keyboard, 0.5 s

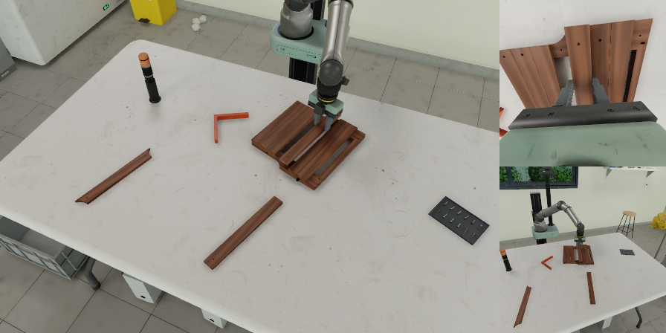R 225 1026 1031, -1 100 1, 74 1 -67, 35. Base. Camera 1849, -2 77 63, 100 3 0

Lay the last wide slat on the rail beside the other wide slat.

> d1 f6 s2 x13
